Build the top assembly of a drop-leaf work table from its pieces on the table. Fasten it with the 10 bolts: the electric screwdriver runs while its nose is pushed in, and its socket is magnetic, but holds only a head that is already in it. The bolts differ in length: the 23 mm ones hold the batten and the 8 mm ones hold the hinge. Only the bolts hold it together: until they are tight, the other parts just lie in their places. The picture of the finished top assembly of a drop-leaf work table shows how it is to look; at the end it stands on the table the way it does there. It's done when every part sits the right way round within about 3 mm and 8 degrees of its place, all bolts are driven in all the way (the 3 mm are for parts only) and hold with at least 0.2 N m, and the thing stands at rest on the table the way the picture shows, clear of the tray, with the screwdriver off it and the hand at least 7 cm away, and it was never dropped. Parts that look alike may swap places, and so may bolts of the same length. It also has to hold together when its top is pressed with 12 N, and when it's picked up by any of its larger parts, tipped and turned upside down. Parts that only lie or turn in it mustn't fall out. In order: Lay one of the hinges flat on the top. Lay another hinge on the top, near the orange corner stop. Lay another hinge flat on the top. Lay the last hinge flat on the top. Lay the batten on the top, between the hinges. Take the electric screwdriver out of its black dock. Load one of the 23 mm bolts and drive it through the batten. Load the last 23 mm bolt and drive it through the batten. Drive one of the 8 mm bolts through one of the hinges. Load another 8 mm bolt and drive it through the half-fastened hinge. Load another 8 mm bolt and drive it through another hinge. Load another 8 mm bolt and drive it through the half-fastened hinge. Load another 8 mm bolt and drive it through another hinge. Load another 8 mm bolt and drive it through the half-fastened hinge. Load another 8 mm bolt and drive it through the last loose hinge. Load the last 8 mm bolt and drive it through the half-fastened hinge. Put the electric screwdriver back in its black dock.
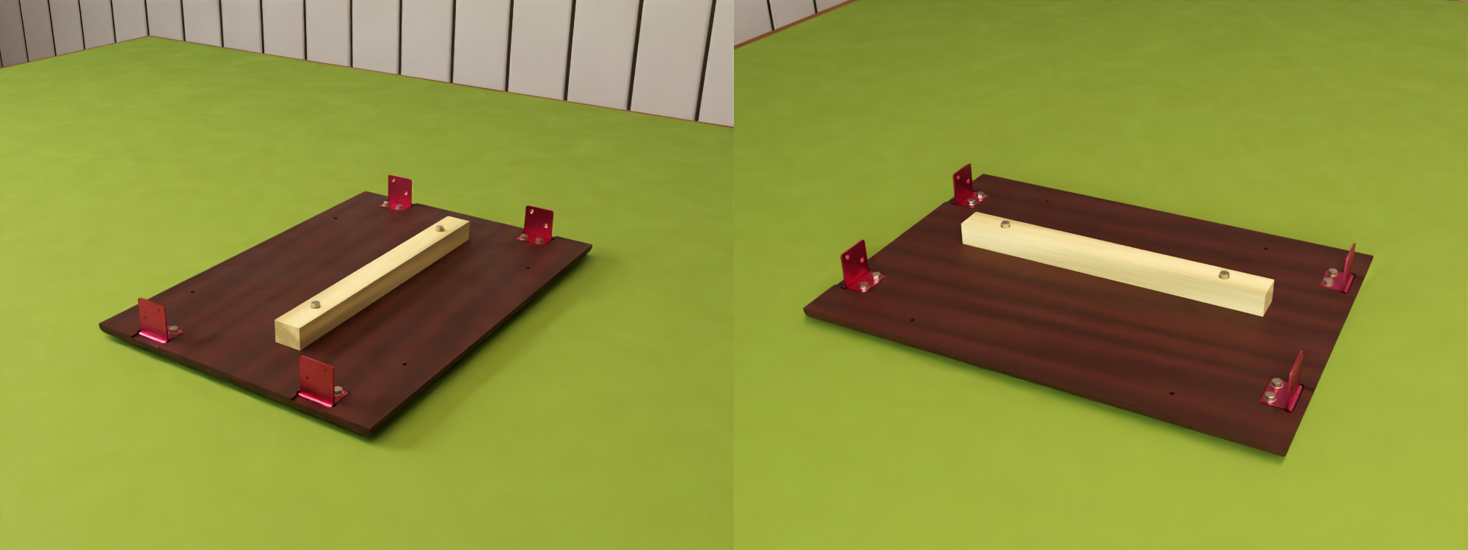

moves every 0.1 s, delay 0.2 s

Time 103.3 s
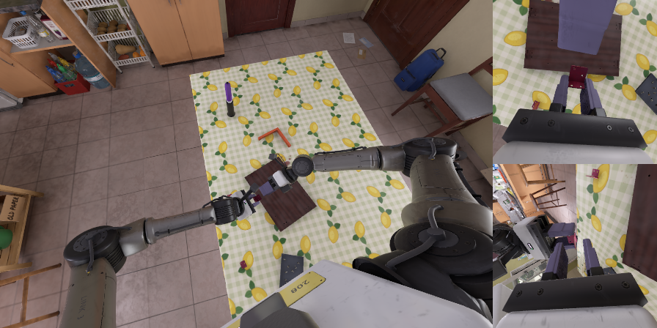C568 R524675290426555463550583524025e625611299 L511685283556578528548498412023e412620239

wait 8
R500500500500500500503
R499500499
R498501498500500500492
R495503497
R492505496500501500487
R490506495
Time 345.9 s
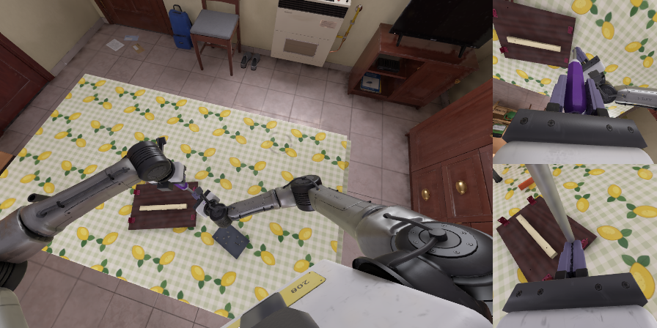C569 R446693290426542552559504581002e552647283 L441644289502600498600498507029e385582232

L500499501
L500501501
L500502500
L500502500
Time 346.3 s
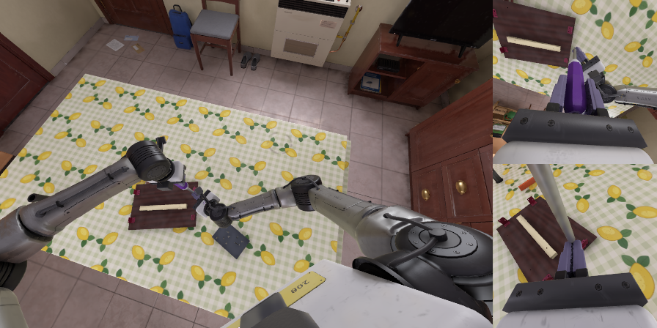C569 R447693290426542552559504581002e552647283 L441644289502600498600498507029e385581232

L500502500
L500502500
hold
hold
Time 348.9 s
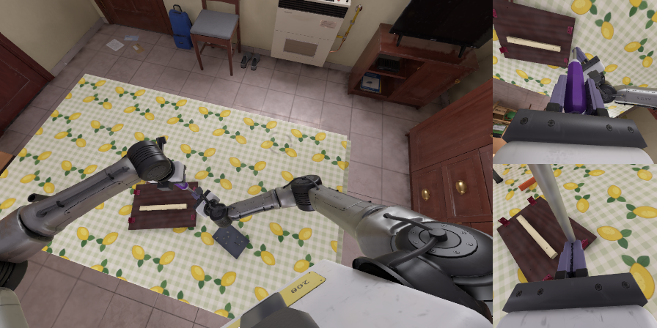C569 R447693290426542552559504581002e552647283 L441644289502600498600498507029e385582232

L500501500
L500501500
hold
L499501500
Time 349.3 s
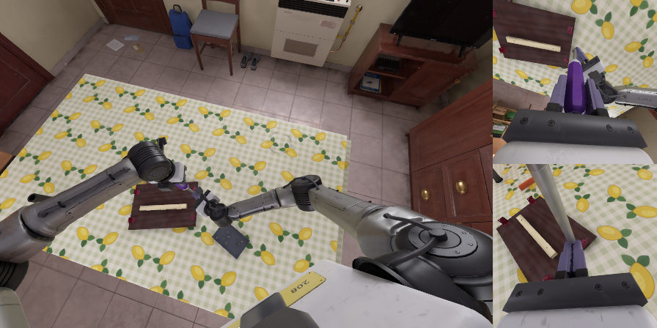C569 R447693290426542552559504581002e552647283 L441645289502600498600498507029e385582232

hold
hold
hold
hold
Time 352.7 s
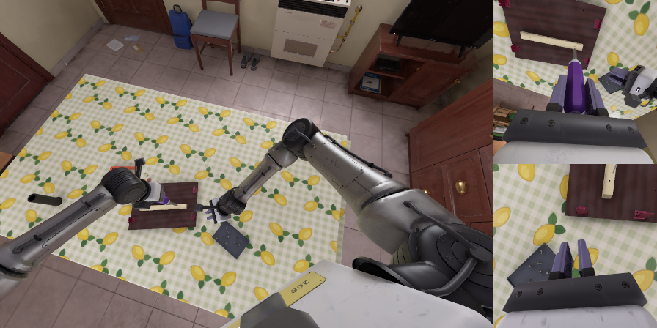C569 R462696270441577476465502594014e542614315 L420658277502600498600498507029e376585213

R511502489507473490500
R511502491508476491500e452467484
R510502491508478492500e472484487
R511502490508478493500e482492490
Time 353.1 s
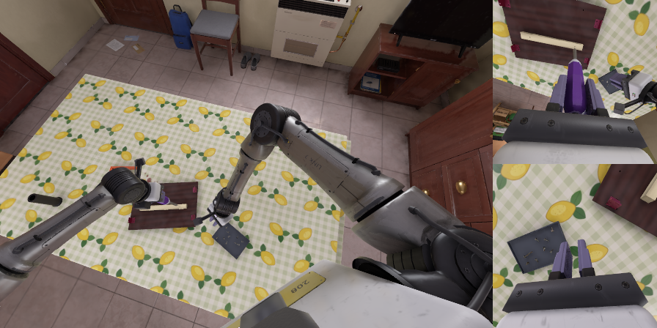C569 R465697265465587465432502573014e517594314 L420658277502600498600498507029e376585213

R511502489509476494500e484495489
R511502489510474494500e485497488
R511501489511473495500e490502490
R512502489511473496500e496508494
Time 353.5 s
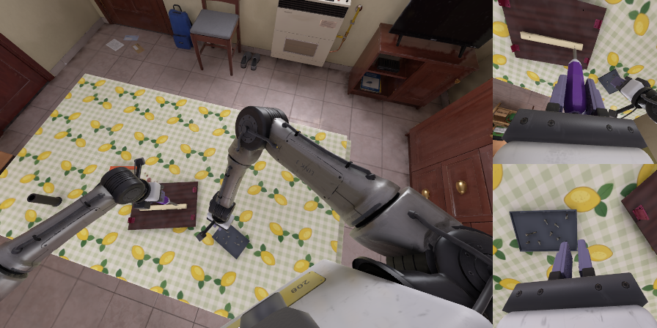C569 R471698259485594469412501547014e510591308 L422659277502600498600498506029e378587213

R512502489511474498500e500514496
R511502489511474499504e504517496
R510502490512474500500e506520496
R509502490512474501500e507522495
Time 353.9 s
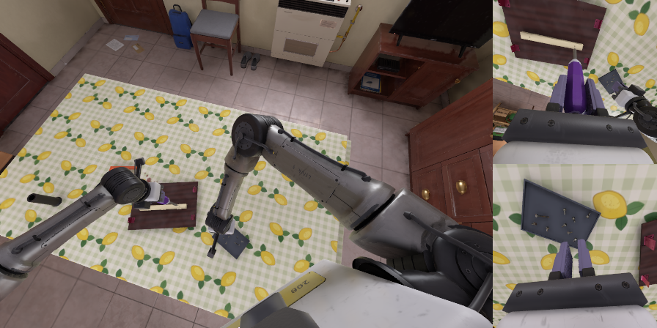C569 R475699253500598483400501508014e508594305 L422659277502600498600498506029e378587213

R509501490511475503500e509523496
R509501491511475504500e512523496
R509502491511474505500e514525496
R508501489510474506500e516526495
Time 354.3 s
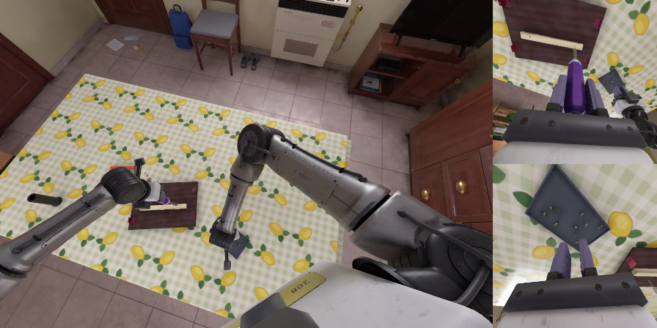C569 R477698248500600501405500469018e509602304 L420658277502600498600498507029e376585213

R508501488510475506500e518526496
R507501489509475507505e520526495
R506503491508475508500e524526497
R504507493507477508504e524523497 L500499500
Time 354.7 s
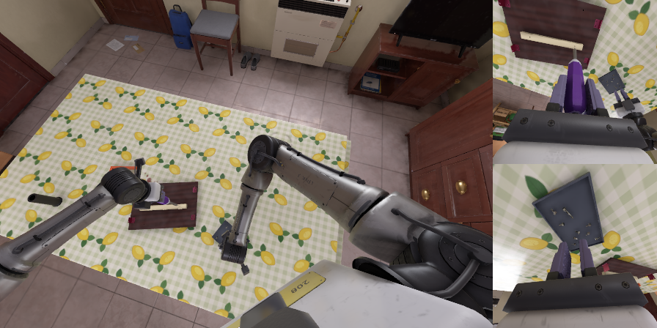C569 R481698242488598514424500434018e516613302 L420658277502600498600498507029e376585213

R502513496506481507500e520519496
R500515498504486506500e516515495
R500514499502492503500e512512496
R500510499500497501500
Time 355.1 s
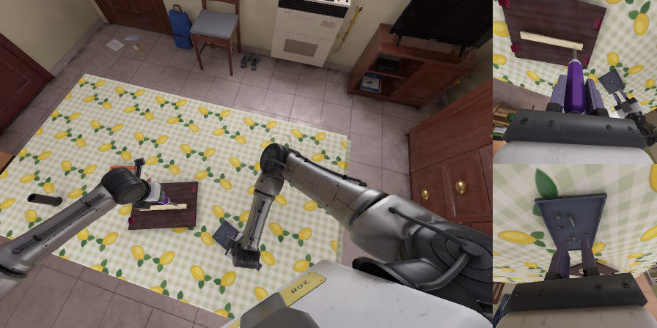C569 R483702238472595517449501414022e525623301 L420658277502600498600498507029e376585213

R499505500500499501500
hold
hold
hold
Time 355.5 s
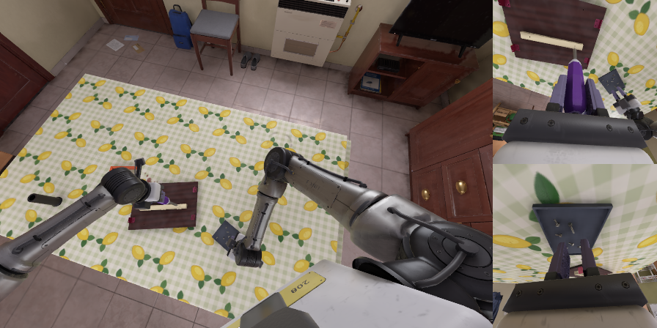C569 R483706238469594517454501411022e528626299 L420658277502600498600498507029e376585213

hold
hold
hold
hold
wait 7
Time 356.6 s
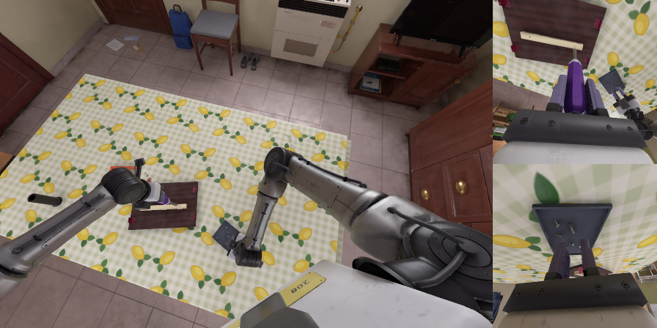C569 R483706238469594517454501411022e528626299 L420658277502600498600498507029e376585213

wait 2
L500500500
L500502500
L500504500
L499505500
L499506500
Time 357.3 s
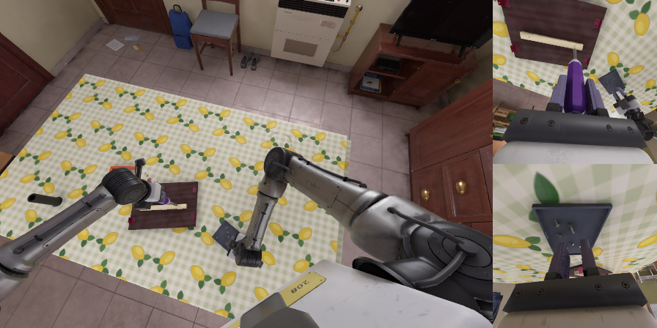C569 R483706238469594517454501411022e528626299 L420659277502600498600498507029e377586213

L500505500
L500503501
L500501501
L500500500
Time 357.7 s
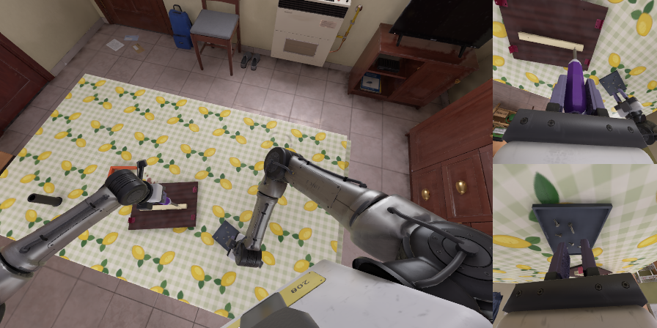C569 R483706238469594517454501411022e528626299 L420661277502600498600498507029e377587213

L500500500
L500501500
hold
L500501500
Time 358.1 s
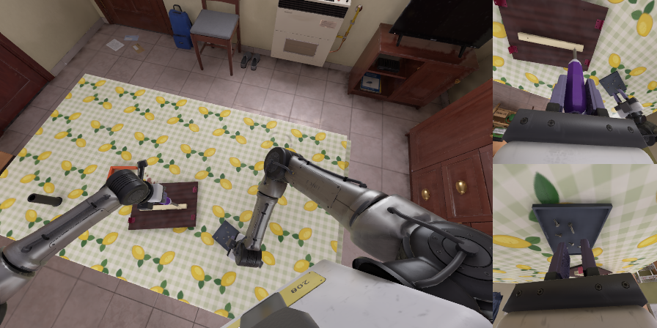C569 R483706238469594517454501411022e528626299 L420662277502600498600498507029e377588213

hold
L499501500
hold
L500501500
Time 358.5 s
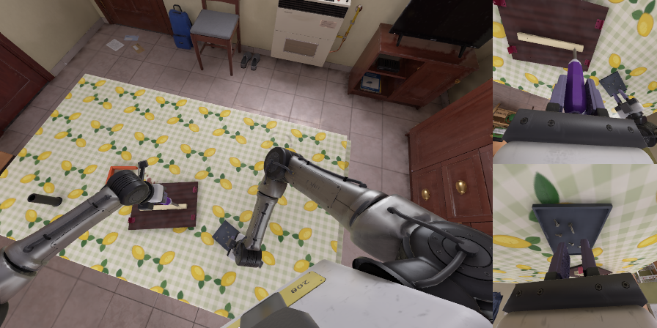C569 R483706238469594517454501411022e528626299 L420663277502600498600498507029e377588213

hold
hold
hold
hold
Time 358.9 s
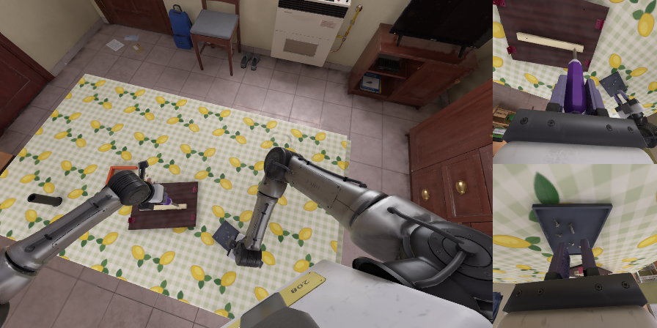C569 R483706238469594517454501411022e528626299 L420663277502600498600498507029e377588213

hold
hold
hold
hold
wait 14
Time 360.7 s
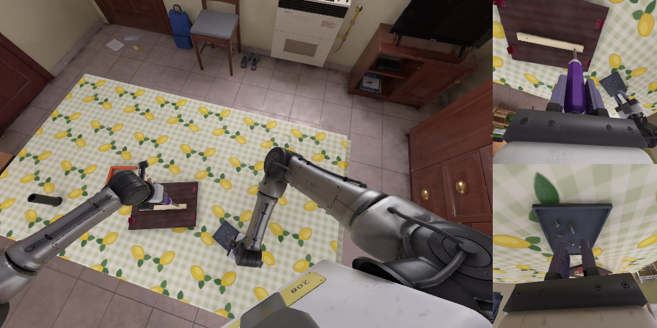C569 R483706238469594517454501411022e528626299 L420663277502600498600498507029e377588213

hold
hold
hold
hold
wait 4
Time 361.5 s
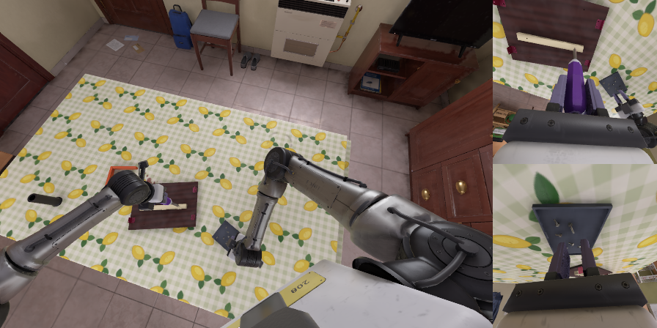C569 R483706238469594517454501411022e528626299 L420663277502600498600498507029e377588213

hold
hold
hold
hold
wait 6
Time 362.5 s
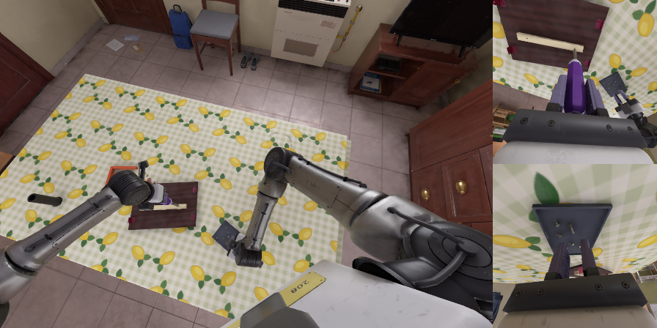C569 R483706238469594517454501411022e528626299 L420663277502600498600498507029e377588213

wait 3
R500500500500500500487
R500501500e507505499 L500502500
R501503500 L500505500
R501506500e510509497 L500508500e501501503
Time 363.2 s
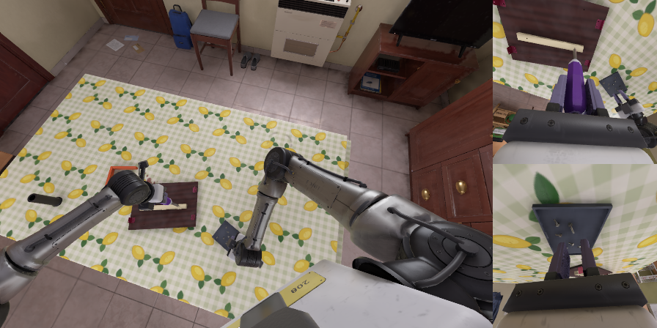C569 R483706238469594517454501411022e528626299 L420664277502600498600498507029e377588213

R500508500e512510496 L499508501
R501509500e511510495 L499505500
R501508500e510508495 L500503500
R501506500e510508496 L500504500
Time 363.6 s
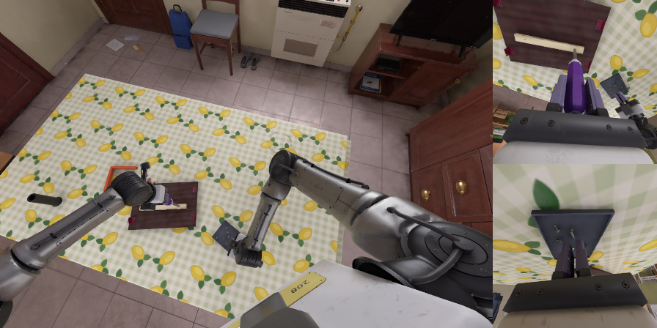C569 R483708238469594517454501411007e533630298 L420667277502600498600498507029e378589214

R501503500e510507497 L500505500
R501502499
R500502500e508505497
Re511507497
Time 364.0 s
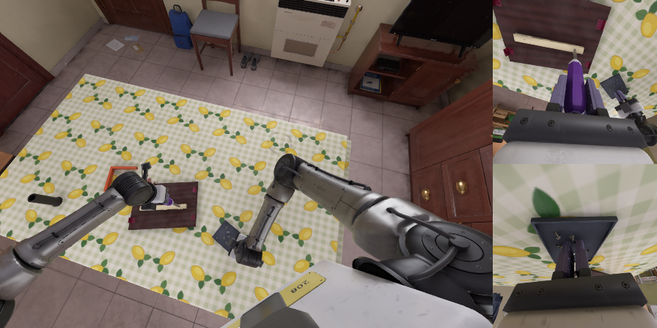C569 R484711238469594517454501411007e537634296 L420668278502600497600498507029e378589214

R501502500
Re505503498
R500501499
R501502499 L501503499
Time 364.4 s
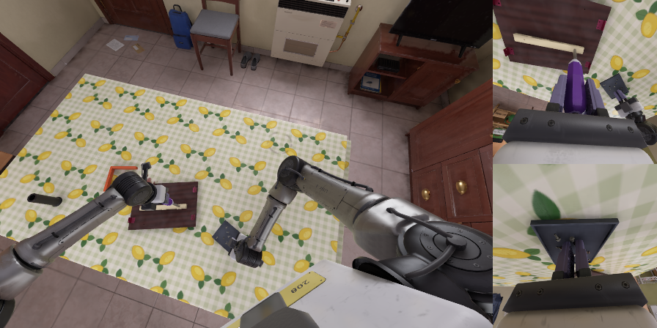C569 R484711238469594517454501411007e540636295 L420667278502600497600498507029e378589215

hold
L500503500
R501501500
R501501500500500500493
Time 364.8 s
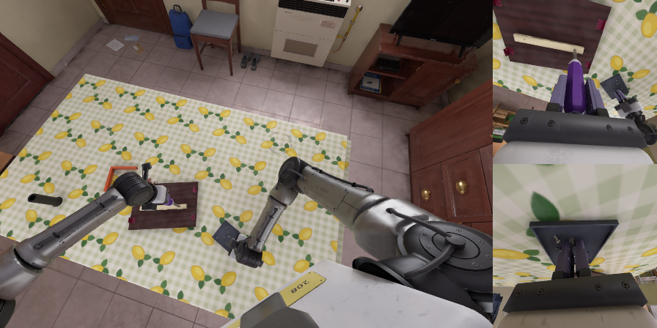C569 R484712238469594517454501411007e541636294 L420668278502600498600498507029e378590215

hold
hold
hold
hold
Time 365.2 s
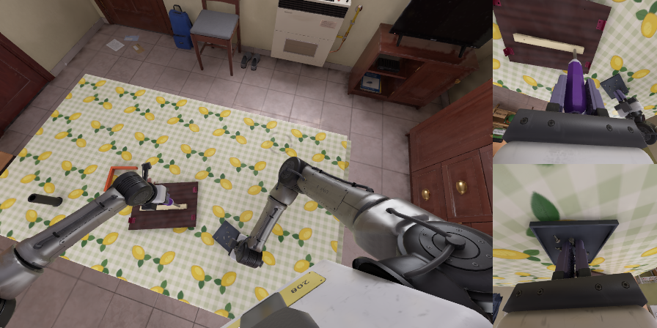C569 R484712238469594517454501411003e541637294 L420668278502600497600498507029e378590215

hold
R500501500
hold
hold
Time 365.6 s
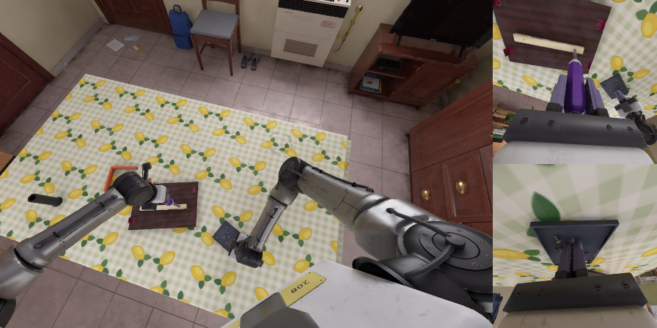C569 R484712238469594517454501411002e541636294 L420668278502600497600498507029e378590215

hold
hold
hold
L500503499
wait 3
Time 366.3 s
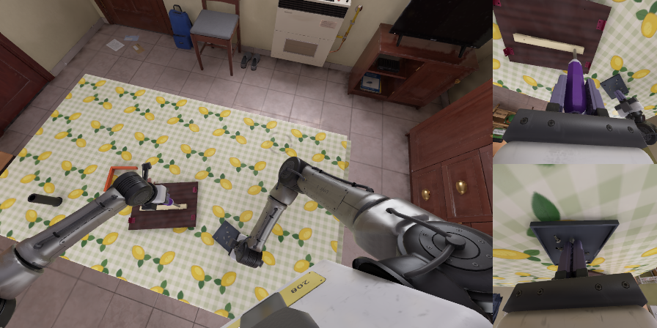C569 R484712238469594517454501411002e541636294 L420668278502600497600498507029e378590215

hold
hold
hold
L500503500
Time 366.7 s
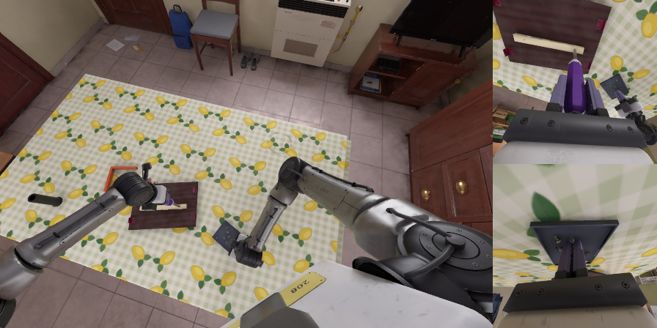C569 R484712238469594517454501411002e541636294 L420668278502600497600498507029e378590215

hold
hold
L500503499
hold
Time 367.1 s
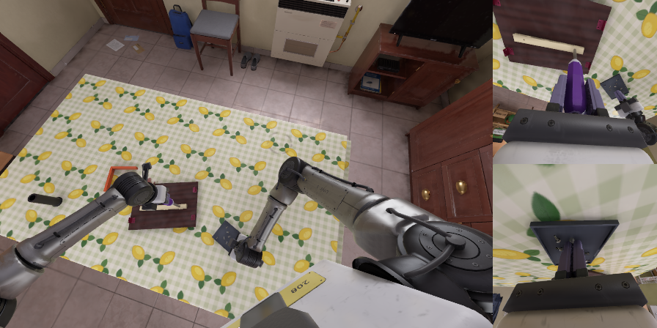C569 R484712238469594517454501411002e541636294 L420668278502600497600498507029e378590215

hold
hold
hold
hold
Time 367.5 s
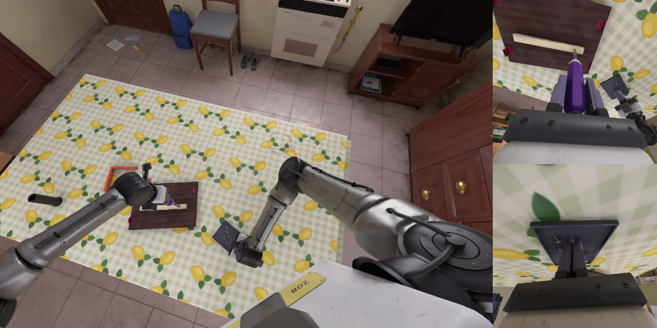C569 R484712238469594517454501411002e541636294 L420668278502600497600498507029e378590215

hold
L500503499
hold
L500503500
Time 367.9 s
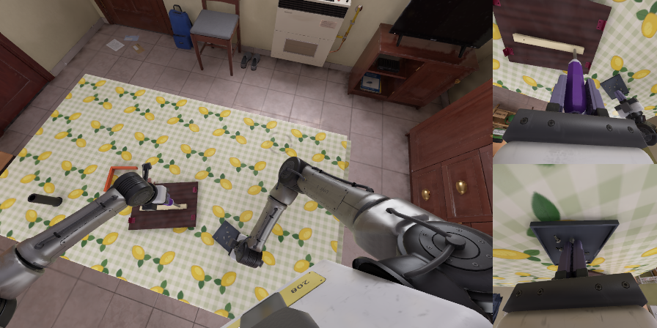C569 R484712238469594517454501411002e541636294 L420668278502600497600498507029e378590215

hold
hold
hold
L500503499
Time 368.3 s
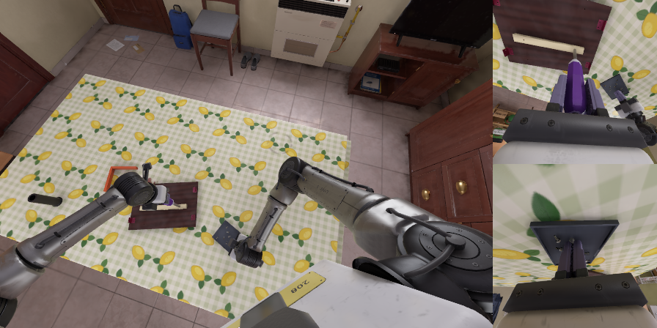C569 R484712238469594517454501411002e541636294 L420669278502600497600498507029e378590215

hold
hold
hold
hold
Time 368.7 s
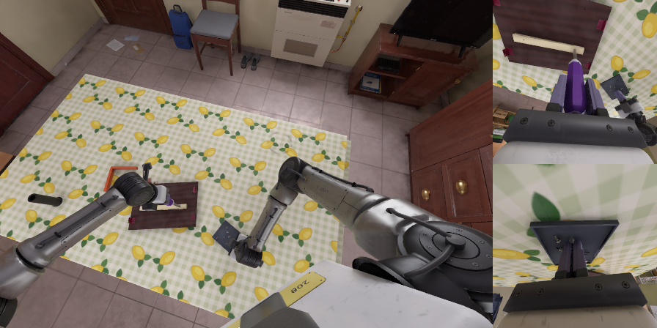C569 R484712238469594517454501411002e541636294 L420669278502600497600498507029e378590215

hold
L500503500
hold
L500503499
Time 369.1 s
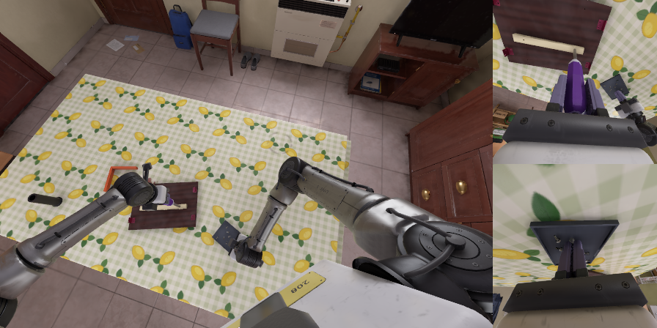C569 R484712238469594517454501411002e541636294 L420669278502600497600498507029e378590215

L500503499
hold
L500503500
hold
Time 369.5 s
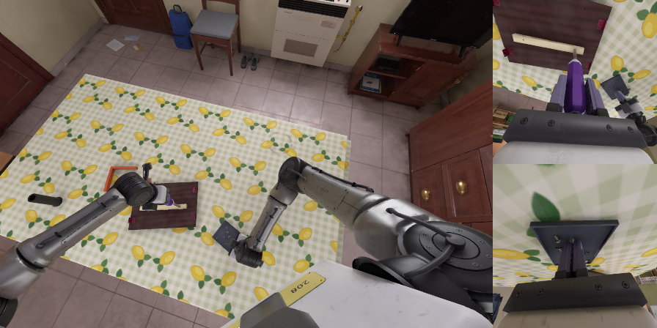C569 R484712238469594517454501411002e541636294 L420669278502600497600498507029e378590215

hold
L500503499
hold
hold
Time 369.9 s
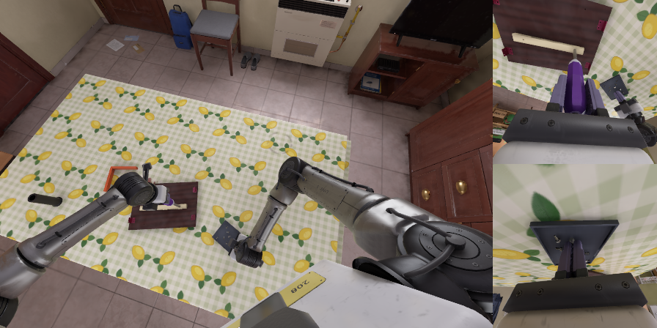C569 R484712238469594517454501411002e541636294 L420669278502600497600498508029e379590215

hold
hold
hold
hold
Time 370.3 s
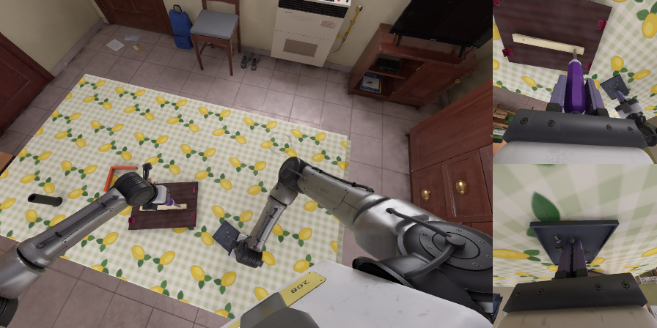C569 R484712238469594517454501411002e541636294 L420669278502600497600498507029e378590215

hold
hold
hold
hold
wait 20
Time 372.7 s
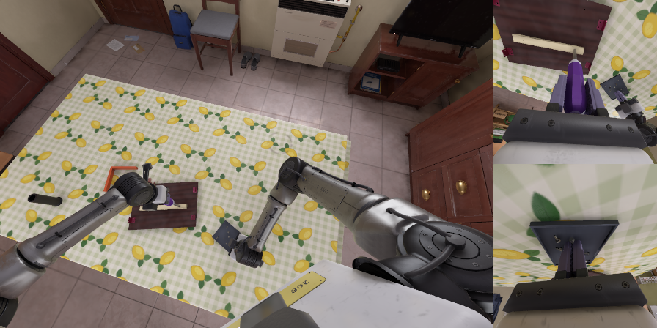C569 R484712238469594517454501411002e541636294 L420669278502600497600498507029e378590215

hold
hold
hold
hold
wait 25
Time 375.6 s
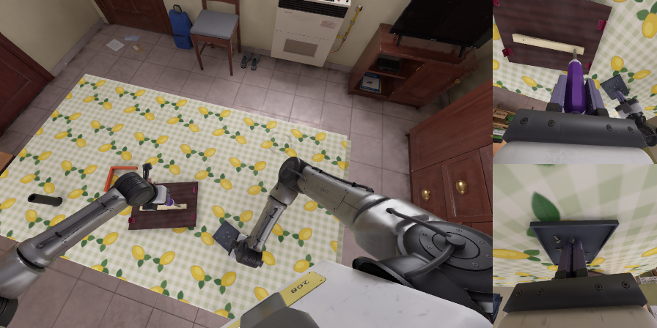C569 R484712238469594517454501411002e541636294 L420669278502600497600498507029e378590215

hold
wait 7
Re491495502
Re483491504
Re481490504
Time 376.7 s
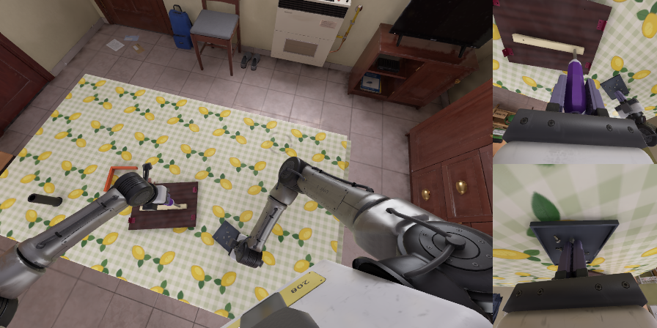C569 R484712238469594517454501411002e541636294 L420669278502600497600498507029e378590215

R500498500 L501502499
R501495500 L503501500500500502500
R501489500500501500500 L507500500500500504500
R500484501499502499500 L510500501500500507500
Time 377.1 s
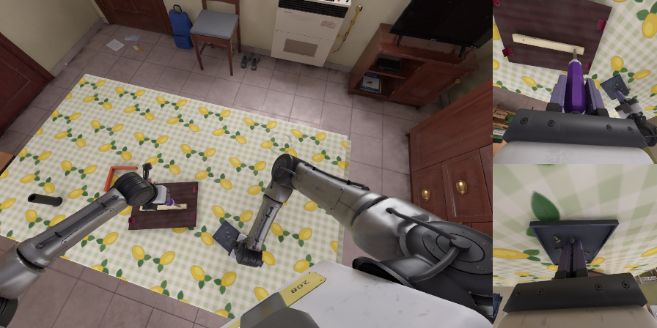C569 R484711238469594517454501411002e535633296 L420669278502600497600498507029e378590215

R498484503498506498500 L515502501499500510500
R496486505497511496500 L519503501499500513500
R495490507495517494500 L522504501499500514500
R494495509494522492500 L521505501499500514500
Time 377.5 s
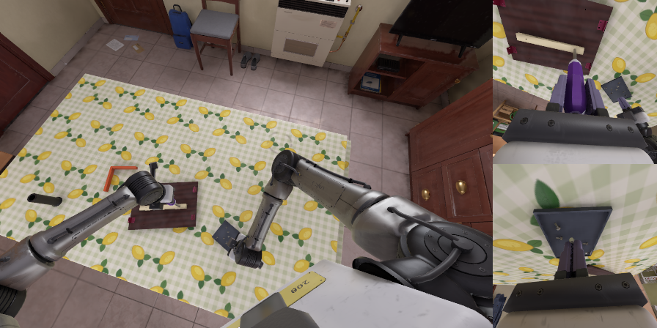C569 R484706238471594517450500414002e535631298 L424669278492600496599509507029e381591220

R493498511493524492500 L521505501500500514500
R492499511492525493500e502501499 L519504501500500513500
R491498511491525493500 L515499501500500510500
R490497510490525494500 L510493501499500507500
